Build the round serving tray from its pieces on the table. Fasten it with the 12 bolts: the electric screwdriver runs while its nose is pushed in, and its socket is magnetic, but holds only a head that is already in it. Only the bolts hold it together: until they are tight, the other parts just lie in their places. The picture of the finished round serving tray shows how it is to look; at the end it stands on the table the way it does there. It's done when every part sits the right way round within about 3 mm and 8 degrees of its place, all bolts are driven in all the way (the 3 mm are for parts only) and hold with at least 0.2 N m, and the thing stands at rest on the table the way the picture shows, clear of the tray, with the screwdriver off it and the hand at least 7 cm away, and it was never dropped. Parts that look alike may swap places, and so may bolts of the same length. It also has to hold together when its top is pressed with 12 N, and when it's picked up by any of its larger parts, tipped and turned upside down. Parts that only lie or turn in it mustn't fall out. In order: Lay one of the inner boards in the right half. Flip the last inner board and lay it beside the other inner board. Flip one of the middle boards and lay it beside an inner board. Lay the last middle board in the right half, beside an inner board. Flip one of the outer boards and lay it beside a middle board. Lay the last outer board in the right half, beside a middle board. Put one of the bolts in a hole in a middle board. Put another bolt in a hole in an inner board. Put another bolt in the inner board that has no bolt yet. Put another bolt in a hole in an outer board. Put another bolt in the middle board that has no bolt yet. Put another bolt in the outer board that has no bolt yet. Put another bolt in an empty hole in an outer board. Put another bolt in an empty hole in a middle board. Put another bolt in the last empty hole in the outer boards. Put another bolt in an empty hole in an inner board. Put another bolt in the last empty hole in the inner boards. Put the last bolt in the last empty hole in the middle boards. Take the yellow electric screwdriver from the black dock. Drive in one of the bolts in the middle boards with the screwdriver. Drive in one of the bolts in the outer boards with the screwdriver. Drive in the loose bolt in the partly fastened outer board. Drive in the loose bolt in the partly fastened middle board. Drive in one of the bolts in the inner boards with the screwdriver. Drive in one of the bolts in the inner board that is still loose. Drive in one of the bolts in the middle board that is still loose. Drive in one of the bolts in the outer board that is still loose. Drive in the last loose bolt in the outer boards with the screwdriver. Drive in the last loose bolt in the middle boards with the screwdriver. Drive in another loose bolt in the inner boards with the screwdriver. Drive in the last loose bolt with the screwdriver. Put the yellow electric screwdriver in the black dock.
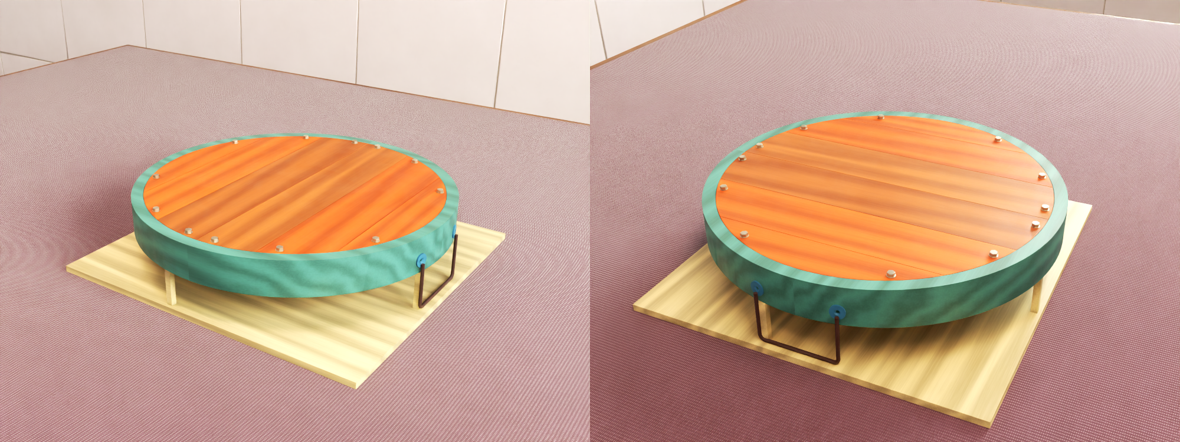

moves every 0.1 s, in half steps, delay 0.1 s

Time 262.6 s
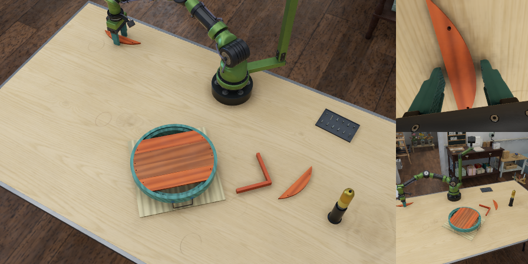C555 R412863624500600500457500410053e485787607

R500500500
R500500500500500500500
hold
hold
